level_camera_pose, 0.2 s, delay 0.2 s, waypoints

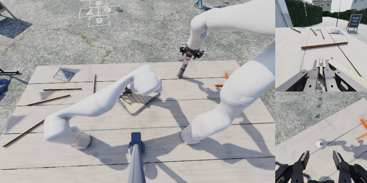R 334 558 618, 20 91 37, 88 0 -47, 63. L -171 747 473, -94 32 8, 8 0 100, 6. Camera 811, 0 85 52, 100 0 0
R584639405520591537588500453063 L457687368406532508508500600006

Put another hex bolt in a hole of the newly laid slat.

L457689368406532507507500600005
